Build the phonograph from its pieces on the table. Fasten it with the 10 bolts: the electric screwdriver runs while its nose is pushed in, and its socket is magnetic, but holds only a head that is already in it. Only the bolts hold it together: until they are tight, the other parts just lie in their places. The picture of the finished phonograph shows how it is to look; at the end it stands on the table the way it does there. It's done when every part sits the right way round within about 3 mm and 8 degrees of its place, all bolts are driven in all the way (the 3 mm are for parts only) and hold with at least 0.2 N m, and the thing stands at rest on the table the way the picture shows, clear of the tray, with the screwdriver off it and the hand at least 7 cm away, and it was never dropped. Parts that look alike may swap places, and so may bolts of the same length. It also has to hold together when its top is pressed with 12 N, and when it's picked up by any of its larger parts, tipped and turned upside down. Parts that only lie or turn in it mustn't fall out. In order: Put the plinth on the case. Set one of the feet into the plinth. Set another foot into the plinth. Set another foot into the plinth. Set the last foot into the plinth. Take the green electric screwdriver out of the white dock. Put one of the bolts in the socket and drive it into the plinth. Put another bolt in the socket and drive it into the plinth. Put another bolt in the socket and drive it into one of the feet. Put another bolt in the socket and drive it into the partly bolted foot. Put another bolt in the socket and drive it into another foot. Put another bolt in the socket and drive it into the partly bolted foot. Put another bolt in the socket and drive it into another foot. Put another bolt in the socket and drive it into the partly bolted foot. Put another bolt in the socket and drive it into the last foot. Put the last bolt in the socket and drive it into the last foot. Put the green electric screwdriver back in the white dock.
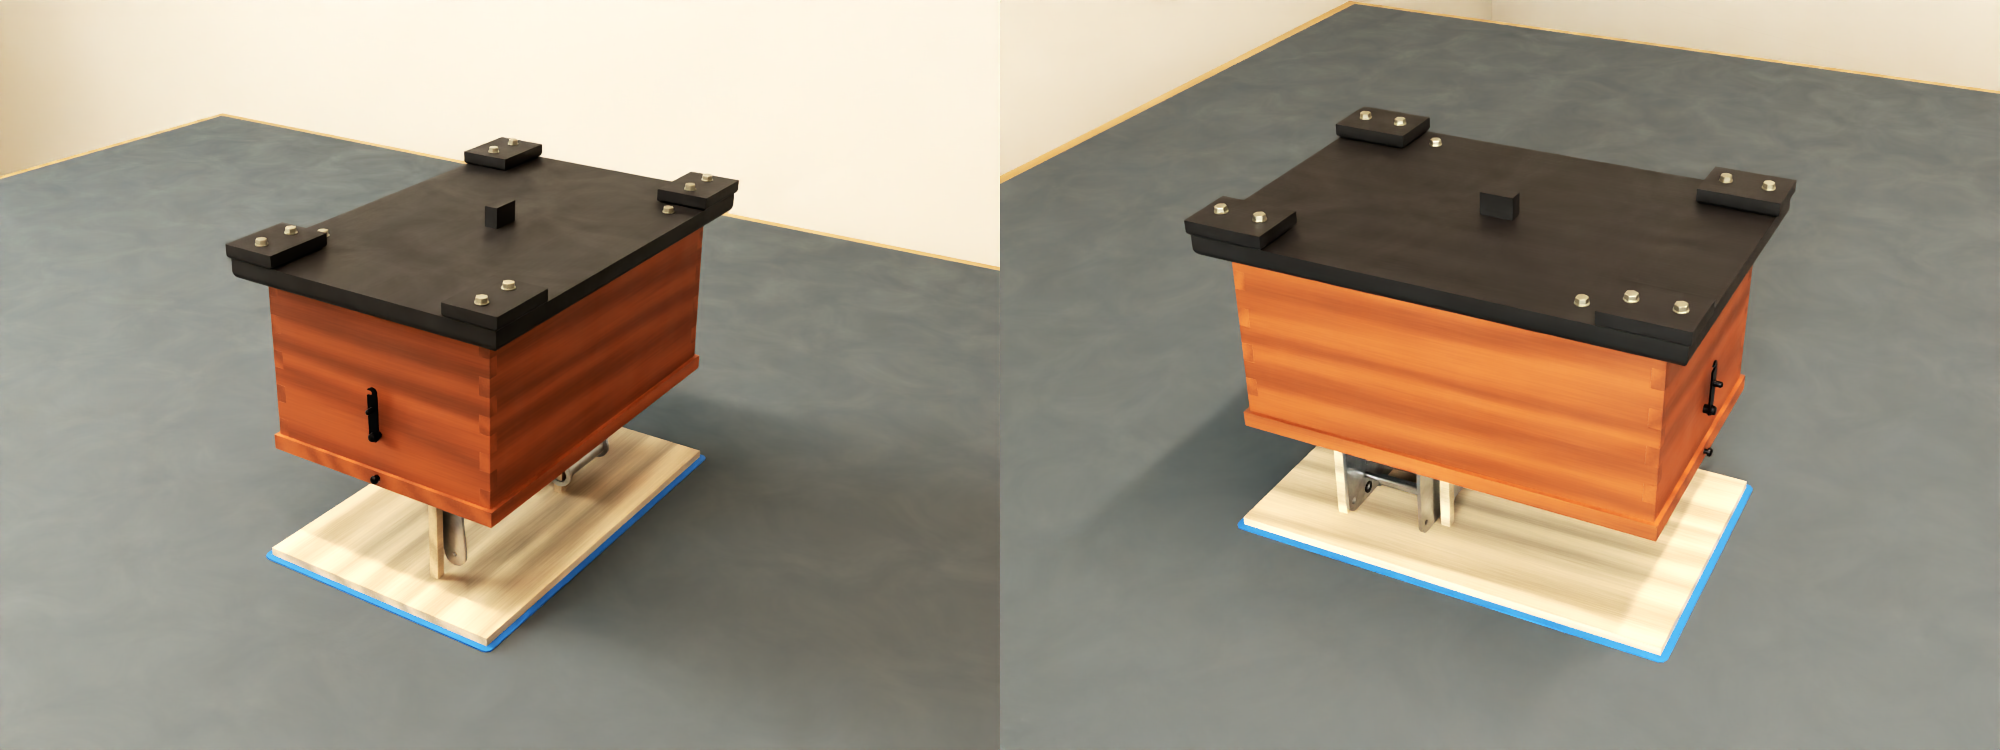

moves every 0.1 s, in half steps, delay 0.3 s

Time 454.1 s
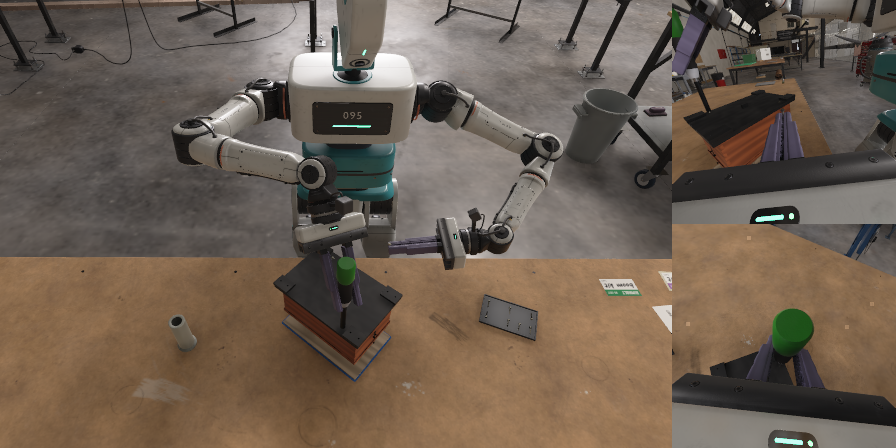C545 R506672363524576440407500463029e423629437 L531694420401513498498499600002e639664481

hold
L501500498
hold
hold
hold
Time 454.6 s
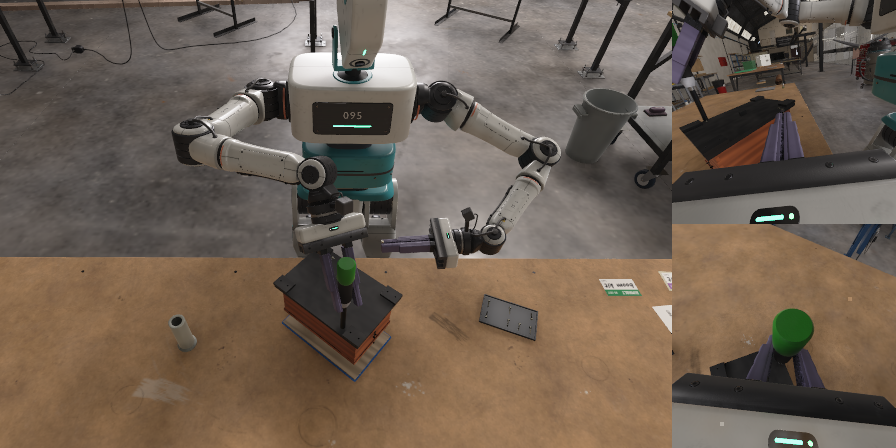C545 R506672363524576440407500463029e423629437 L527693420401511499499501600002e637666480

hold
hold
R501514498
hold
hold
